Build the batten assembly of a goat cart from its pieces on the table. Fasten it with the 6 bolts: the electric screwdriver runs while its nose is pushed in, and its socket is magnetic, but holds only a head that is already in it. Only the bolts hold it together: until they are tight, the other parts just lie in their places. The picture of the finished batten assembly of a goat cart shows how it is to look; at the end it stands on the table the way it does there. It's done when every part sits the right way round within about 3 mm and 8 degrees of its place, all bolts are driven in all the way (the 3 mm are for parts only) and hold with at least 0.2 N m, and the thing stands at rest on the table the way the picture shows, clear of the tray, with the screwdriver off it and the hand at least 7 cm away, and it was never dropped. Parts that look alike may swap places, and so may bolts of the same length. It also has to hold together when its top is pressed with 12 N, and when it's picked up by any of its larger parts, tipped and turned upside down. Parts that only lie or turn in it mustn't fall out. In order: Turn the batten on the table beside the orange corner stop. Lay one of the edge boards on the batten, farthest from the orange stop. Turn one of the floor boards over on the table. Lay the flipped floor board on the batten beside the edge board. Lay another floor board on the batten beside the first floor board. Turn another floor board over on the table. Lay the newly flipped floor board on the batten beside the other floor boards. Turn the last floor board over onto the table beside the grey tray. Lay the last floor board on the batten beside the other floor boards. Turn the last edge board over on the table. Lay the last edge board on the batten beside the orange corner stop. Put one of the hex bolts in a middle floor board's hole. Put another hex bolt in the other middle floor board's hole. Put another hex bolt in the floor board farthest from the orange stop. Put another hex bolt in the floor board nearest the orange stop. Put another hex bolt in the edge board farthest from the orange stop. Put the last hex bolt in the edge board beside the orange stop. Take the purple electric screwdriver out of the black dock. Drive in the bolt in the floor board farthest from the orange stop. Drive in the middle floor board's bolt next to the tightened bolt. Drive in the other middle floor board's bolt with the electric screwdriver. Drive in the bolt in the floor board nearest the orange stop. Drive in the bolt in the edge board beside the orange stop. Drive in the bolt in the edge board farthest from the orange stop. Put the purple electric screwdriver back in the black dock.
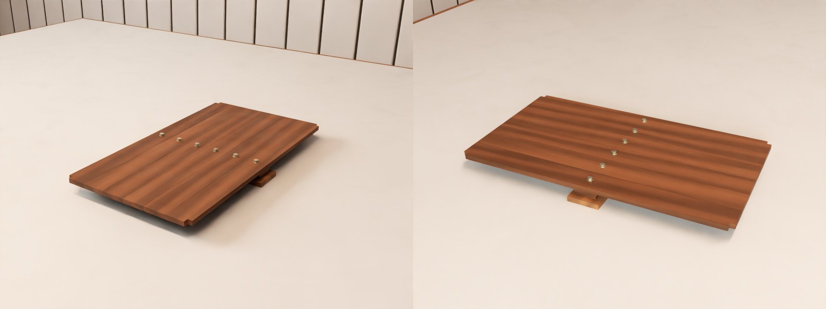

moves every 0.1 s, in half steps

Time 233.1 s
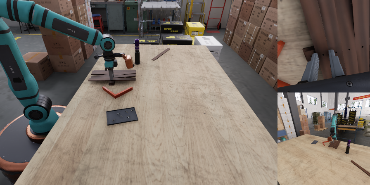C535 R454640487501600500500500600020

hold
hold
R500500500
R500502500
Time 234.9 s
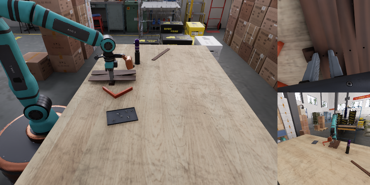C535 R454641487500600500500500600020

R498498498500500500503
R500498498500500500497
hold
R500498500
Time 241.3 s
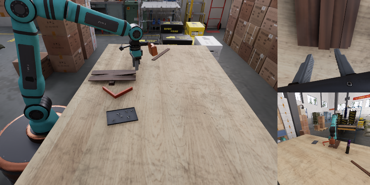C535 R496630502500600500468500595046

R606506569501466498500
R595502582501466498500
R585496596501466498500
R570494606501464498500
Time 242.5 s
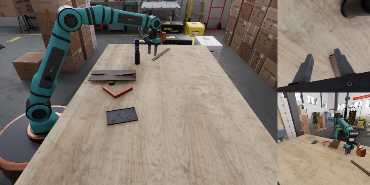C535 R525630560501600500421500561046

R518554580502484499500
R512558546
R507548520
R502528503
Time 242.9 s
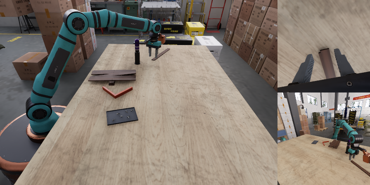C535 R528639569501600500417500556046

R501510497
hold
hold
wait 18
R499496498500500500496
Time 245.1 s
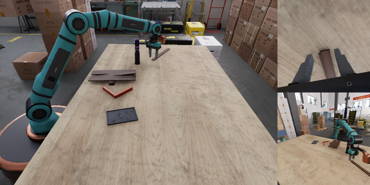C535 R528640569501600501418500557046

R501498502
R503502505500498500500
R505506507
R505508507
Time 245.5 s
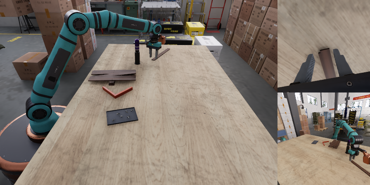C535 R529641570501600501417500556042

R504508507
R504506509
R504506509500498500500
R503506508
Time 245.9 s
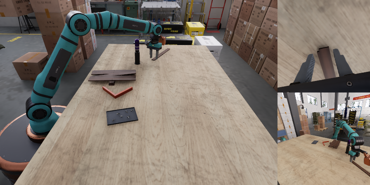C535 R530643571501600501417500556042

R501506504
R498508501
R497508499
R499508498
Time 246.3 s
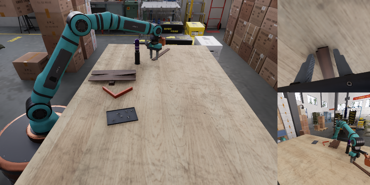C535 R530645572501600500417500555042

R499508498
R497510499
R497510499
R499496498
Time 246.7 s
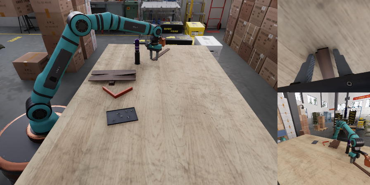C535 R530646572501600501417500555041

hold
hold
hold
hold
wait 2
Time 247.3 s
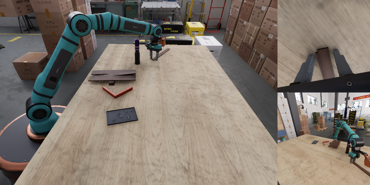C535 R530646572501600500417500555042

R497496499500500500497
hold
R499496498500500500497
hold
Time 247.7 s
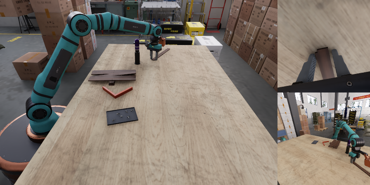C535 R530646572501600500417500555036

R499498498500500500497
hold
R497496499500500500497
R499496498
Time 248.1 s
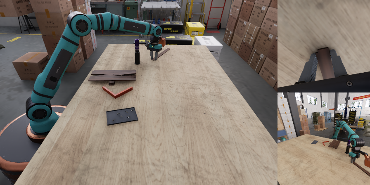C535 R530646572500600500417500555030

R499496498500500500497
hold
R499496498500500500497
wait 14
R498488497
R498476497
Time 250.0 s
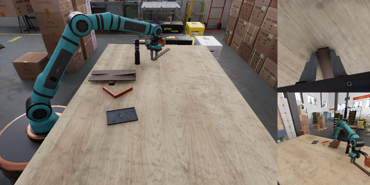C535 R530646572500600500417500555028

R499454498500498500500
R498432501498496501500
R497404499492488506500
R497380495482478512500
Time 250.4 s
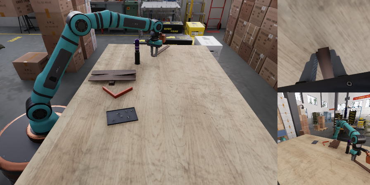C535 R530638572500600499416500554028

R496362493467466516500
R494356494455456519500
R490358498446444518500
R488360498442438516500
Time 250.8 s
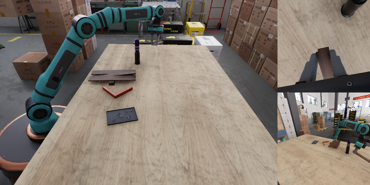C535 R529612572493596475405501530028

R485364500438432511500
R485368499438430505500
R483374496440428498500
R484378494442426491500
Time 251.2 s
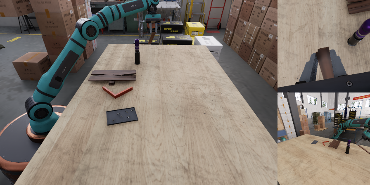C535 R527590572508581442401501488028

R483386492444424483500
R483398494444424476500
R482416496447424470500
R483432498451426464500
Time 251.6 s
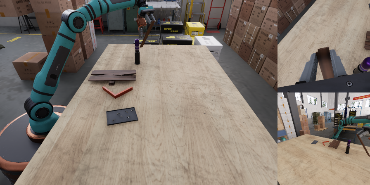C535 R524572571546555430416501446028

R483454501453428458500
R482472500457430452500
R482496501458436443500
R482514499460444437500
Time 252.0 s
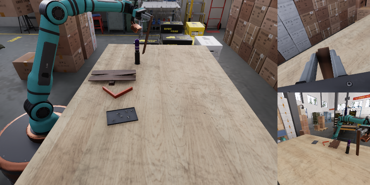C535 R522566571579524443441501419028

R478532500460462433500
R474542503465478432500
R455540513476492449500
R436532524487496471500
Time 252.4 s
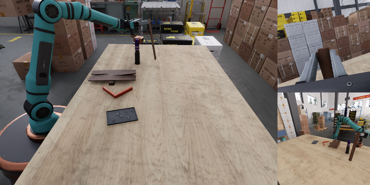C535 R518572572589475462460500408028

R419524531498500496500
R414526533505500511500
R416532532513500525500
R418540531516500537500
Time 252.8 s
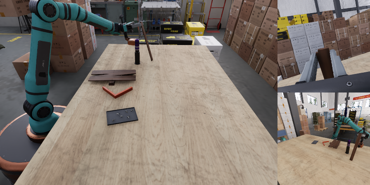C535 R503577578590477462461500408028

R412552533522500552500
R404566539527500563500
R395580545533500573500
R390590549534502581500
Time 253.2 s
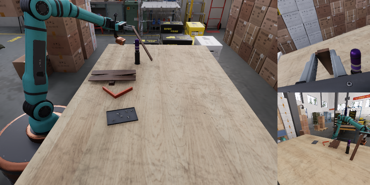C535 R487588584591514461461500408028

R395600549537500586500
R402604544538500588500
R413614535541500589500
R421618529541500589500
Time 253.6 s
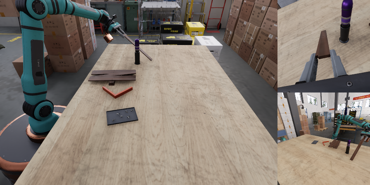C535 R469606593571564470460500408028

R433624522539500590500
R440626517538500588500
R455626511536500585500
R465620509534500575500
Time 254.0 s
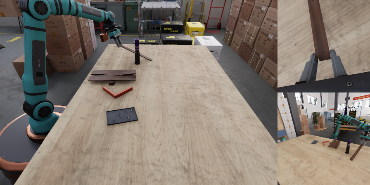C535 R458629596528595488461500408028

R479598507526500556500
R488574507518502538500
R495550504
R499532503504500509500
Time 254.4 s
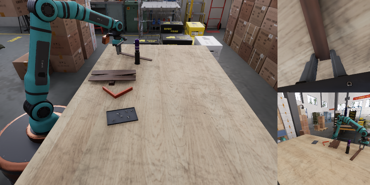C535 R456643598502600500460501408028

R502518499
R501506497501500502500
hold
hold
